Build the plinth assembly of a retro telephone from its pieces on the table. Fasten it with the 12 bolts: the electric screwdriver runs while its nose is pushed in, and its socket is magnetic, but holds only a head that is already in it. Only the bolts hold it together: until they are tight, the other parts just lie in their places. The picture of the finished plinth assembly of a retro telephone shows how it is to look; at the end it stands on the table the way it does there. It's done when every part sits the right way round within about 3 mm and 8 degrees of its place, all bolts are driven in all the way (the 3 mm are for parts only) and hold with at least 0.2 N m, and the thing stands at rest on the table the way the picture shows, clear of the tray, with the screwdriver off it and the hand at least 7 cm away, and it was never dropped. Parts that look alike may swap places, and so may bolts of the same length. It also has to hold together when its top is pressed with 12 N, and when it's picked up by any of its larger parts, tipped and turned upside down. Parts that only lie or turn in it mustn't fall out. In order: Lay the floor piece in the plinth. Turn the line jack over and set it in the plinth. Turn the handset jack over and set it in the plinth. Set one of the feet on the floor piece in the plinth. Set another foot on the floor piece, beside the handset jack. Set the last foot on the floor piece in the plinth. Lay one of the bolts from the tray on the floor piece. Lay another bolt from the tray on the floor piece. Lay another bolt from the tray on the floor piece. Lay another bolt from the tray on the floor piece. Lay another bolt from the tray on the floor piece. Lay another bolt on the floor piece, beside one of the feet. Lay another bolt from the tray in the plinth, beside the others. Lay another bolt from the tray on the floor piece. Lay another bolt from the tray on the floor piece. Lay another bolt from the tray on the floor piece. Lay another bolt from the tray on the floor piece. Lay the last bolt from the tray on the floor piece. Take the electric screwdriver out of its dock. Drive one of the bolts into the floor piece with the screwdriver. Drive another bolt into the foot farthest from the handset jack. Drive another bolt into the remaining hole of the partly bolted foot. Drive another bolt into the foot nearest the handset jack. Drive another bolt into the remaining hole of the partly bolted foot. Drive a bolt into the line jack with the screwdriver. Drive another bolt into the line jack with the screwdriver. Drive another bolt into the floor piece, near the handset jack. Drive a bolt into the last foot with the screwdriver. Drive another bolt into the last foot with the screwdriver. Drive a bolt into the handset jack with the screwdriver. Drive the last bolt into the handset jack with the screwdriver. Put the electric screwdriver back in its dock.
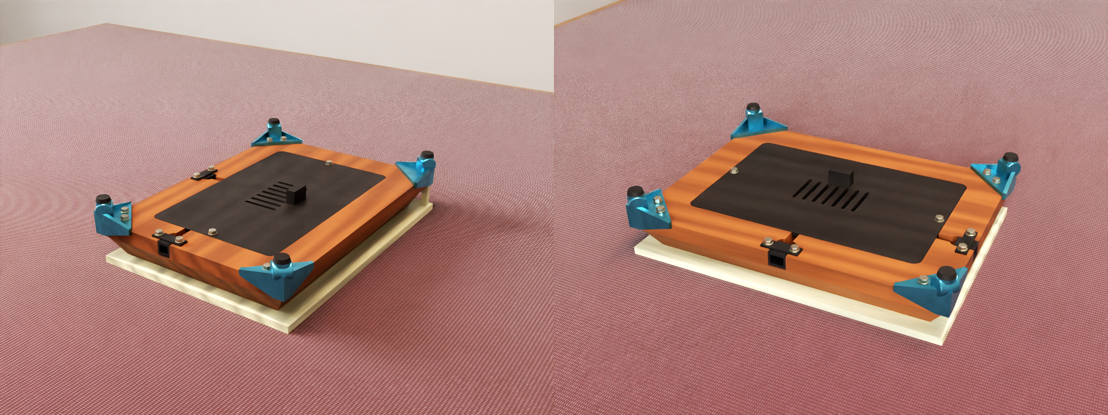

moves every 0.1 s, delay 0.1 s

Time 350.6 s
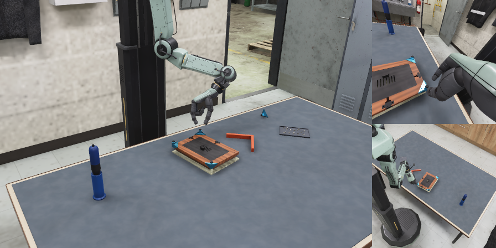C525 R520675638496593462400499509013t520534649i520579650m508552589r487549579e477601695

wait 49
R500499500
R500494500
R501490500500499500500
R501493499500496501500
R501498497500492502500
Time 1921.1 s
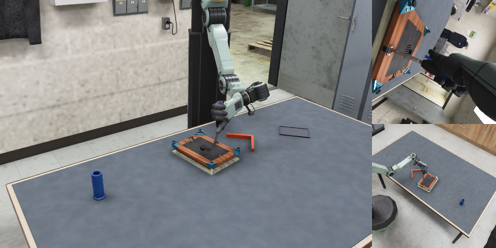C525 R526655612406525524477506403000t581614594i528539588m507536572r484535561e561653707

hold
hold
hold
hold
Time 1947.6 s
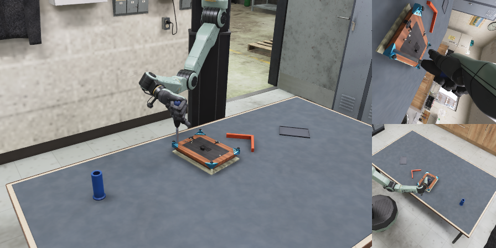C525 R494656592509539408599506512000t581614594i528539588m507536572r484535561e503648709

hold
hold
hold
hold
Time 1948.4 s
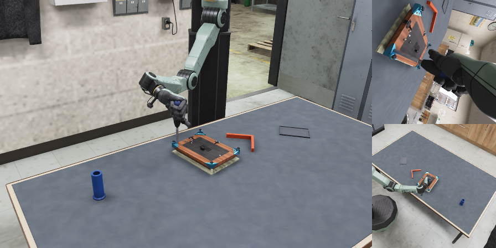C525 R494656592509539408599506512000t581614594i528539588m507536572r484535561e503648709

hold
hold
hold
hold
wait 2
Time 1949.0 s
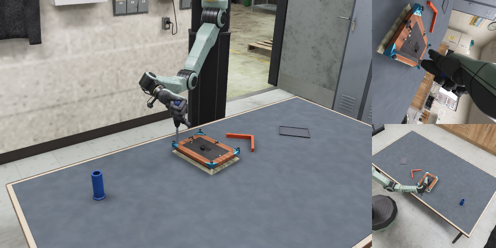C525 R494656592509538408599506512000t581614594i528539588m507536572r484535561e503648709

hold
hold
hold
hold
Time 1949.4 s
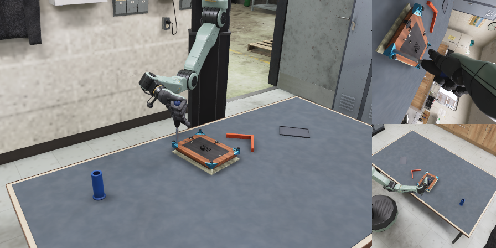C525 R494656592509538408599506512000t581614594i528539588m507536572r484535561e503648709

hold
hold
hold
hold
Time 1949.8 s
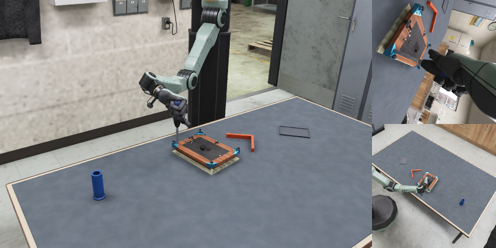C525 R494656592509539408599506512000t581614594i528539588m507536572r484535561e503648709

hold
hold
R500503500
R500502500
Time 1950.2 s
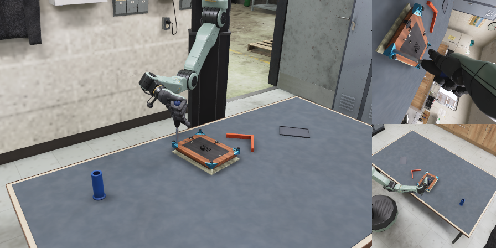C525 R494656592509539408599506512000t581614594i528539588m507536572r484535561e503648709

R500500500
R500499501
R501499500501500501500
R503501496503500503500
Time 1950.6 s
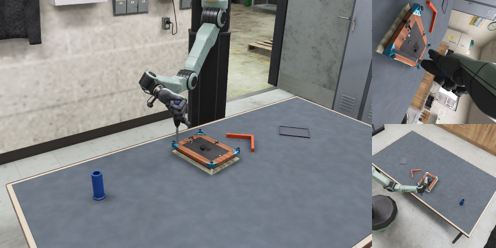C525 R494655592509539408599506512000t581614594i528539588m507536572r484535561e503649709

R506502492506500504500
R508503490509501506500
R508504488510501507500
R509505488511500507500
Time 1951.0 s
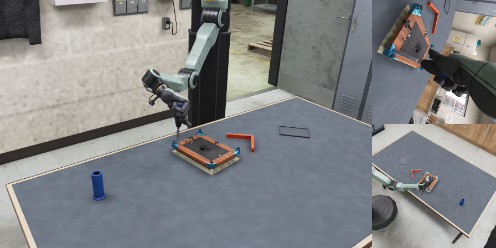C525 R496657589505548413598512512000t581614594i528539588m507536572r484535561e504645705

R509506488511500507500
R509507488510500507500
R508507490510500507500
R506506491509501506500
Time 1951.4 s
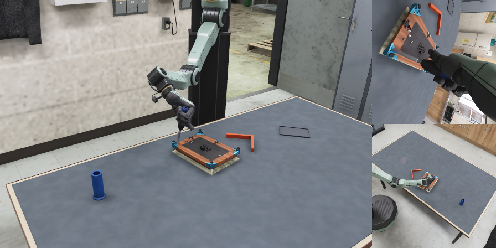C525 R500661584500561421597520516000t581614594i528539588m507536572r484535561e506638697

R505503493507501504500
R504496496
R501491498501502500500
R498489499499506500500
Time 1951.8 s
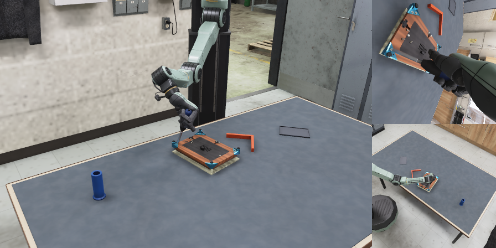C525 R501661582496567426596524516000t581614594i528539588m507536572r484535561e508632692

R495491499498511500500
R494493500497514499500
R493493502497516498500
R492494503497517499500
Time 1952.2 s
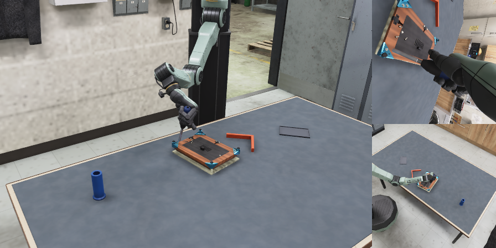C525 R499658581483565426597523499000t581614594i528539588m507536572r484535561e510637694

R493495504496517499500
R494495505496517499500
R493495506496517499500
R493495507496517499500
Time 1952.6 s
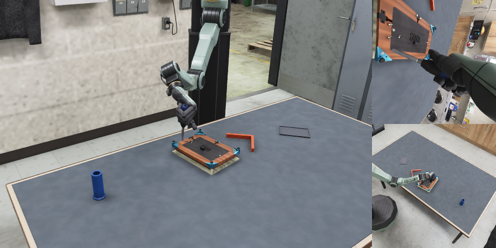C525 R495656583466561429594520472000t581614594i528539588m507536572r484535561e513645700

R494496508497517498500
R495496508497517498500
R495497509497517499500
R495498510497517499500
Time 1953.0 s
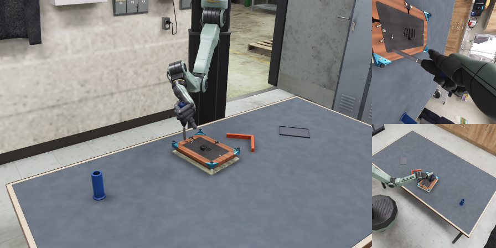C525 R491654586450559437584516448000t581614594i528539588m507536572r484535561e518651705

R496497511496517499500
R497498511496517499500
R498499512497517499500
R499499512497517499500
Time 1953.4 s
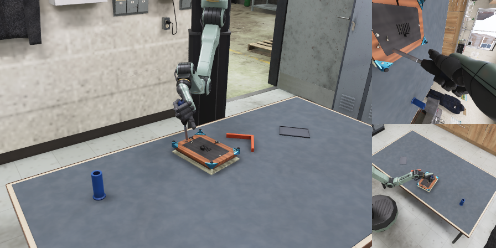C525 R489654591436556448568510427000t581614594i528539588m507536572r484535561e523657710

R499500513497517499500
R500500513497517499500
R501501513497517499500
R502502514497517499500
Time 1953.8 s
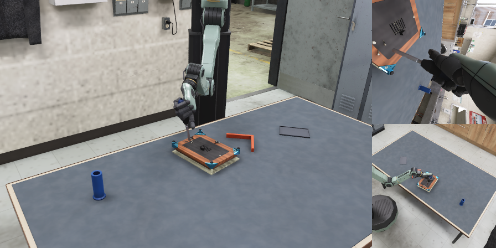C525 R488654597425555463547505412000t581614594i528539588m507536572r484535561e528660714

R503504513497515498500
R503505510498512499500
R502504507499508500500
R501502504499504500500
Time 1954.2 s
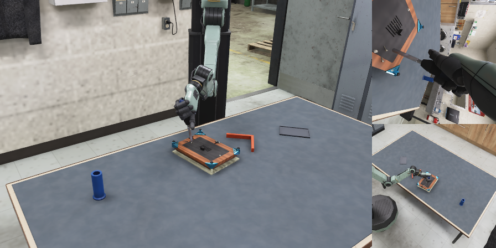C525 R489656603420555476528500404000t581614594i528539588m507536572r484535561e533663717

R501500501500501499500
hold
hold
hold
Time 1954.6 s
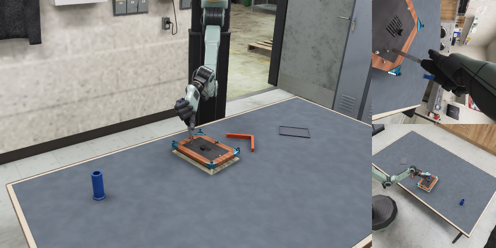C525 R489656603420555478526500404000t581614594i528539588m507536572r484535561e534663717

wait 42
R500500500500499499500
R500502499500498499500
R500506499500498499500
R500508500
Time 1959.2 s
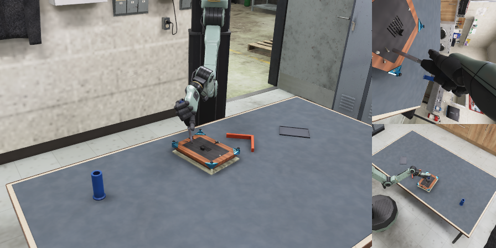C525 R489657603420555476528500404000t581614594i528539588m507536572r484535561e533663718

R500505502
R499501503
R499499503
R499498503
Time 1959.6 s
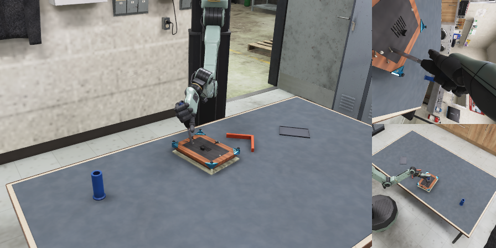C525 R489659604420556476529500404000t581614594i528539588m507536572r484535561e533664719

R499498503
hold
R500496501
R499493500500500499500
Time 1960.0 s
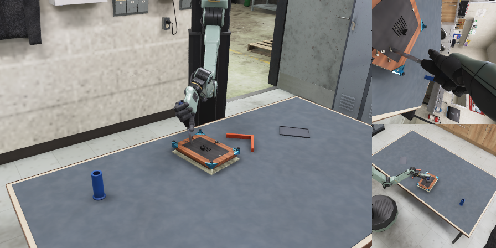C525 R488659604420556476529500404000t581614594i528539588m507536572r484535561e533664720

R496494501500500496500
R491499502500500492500
R485505502500500487500
R481510502500500484500
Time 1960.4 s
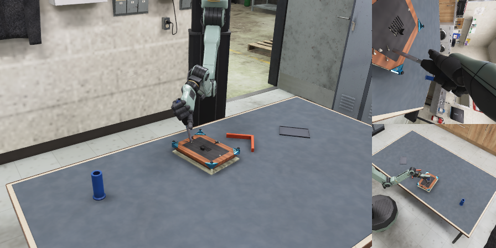C525 R486658605425562476529497404000t581614594i528539588m507536572r484535561e531664719

R479512503500500482500
R480513503500500482500
R481514502500500482500
R483516501500500482500
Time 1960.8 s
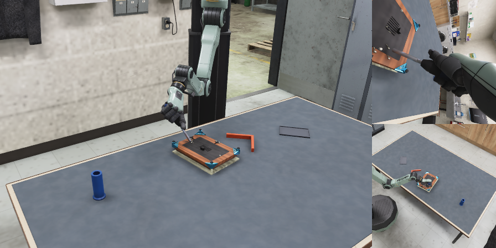C525 R478665606443579476527490404000t581614594i528539588m507536572r484535561e523662718

R484517501499500482500
R485518503499500482500
R487516503500500483500
R489514503500500485500
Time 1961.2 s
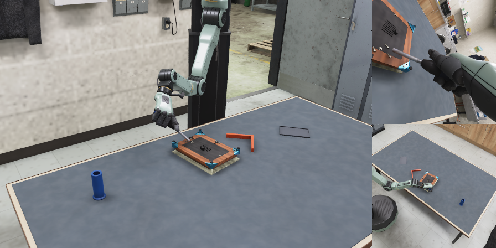C525 R472673606466591475523483404000t581614594i528539588m507536572r484536561e515660718

R492511502500500488500
R495508502500500492500
R498503501
hold
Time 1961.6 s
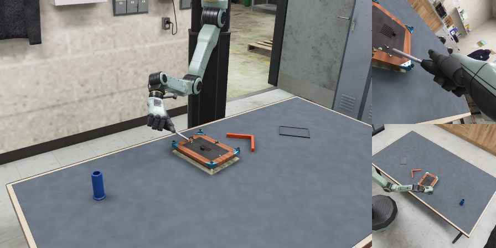C525 R469678607480595476521480404000t581614594i528539588m507536572r484536561e510658718

hold
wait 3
R501499500
hold
hold
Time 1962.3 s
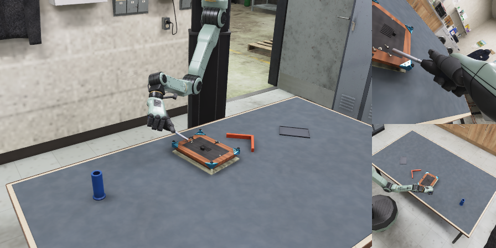C525 R469678607479595475521480404000t581614594i528539588m507536572r484536561e510658718

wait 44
R501501501
R503505502500501499500
R506506502
R506504501
